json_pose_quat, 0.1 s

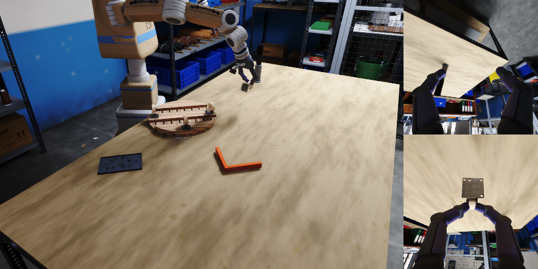R 599 -333 153, 34 32 -89, -68 73 0, 7, tips 0 -9 145, 0 14 146. L 435 272 262, 42 1 -91, 0 100 0, 99, tips 0 58 146, 0 -58 147. Base. Camera 418 -1565 606, -3 86 -51, 100 3 0
{"right": {"position": [0.599, -0.333, 0.153], "rotation": [0.222, -0.356, 0.903, 0.089], "gripper": 0.007, "thumb": [0.000, -0.009, 0.145], "index": [0.000, 0.014, 0.146]}, "left": {"position": [0.435, 0.272, 0.262], "rotation": [0.215, -0.001, 0.977, 0.002], "gripper": 0.099, "thumb": [0.000, 0.058, 0.146], "index": [0.000, -0.058, 0.147]}, "base": [0.000, 0.000, 0.000]}

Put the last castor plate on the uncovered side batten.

{"right": {"position": [0.598, -0.332, 0.154], "rotation": [0.222, -0.356, 0.903, 0.088], "gripper": 0.000, "thumb": [0.000, 0.010, 0.134], "index": [0.000, -0.016, 0.129]}, "left": {"position": [0.435, 0.273, 0.262], "gripper": 0.100}, "base": [-0.027, -0.041, 0.001]}
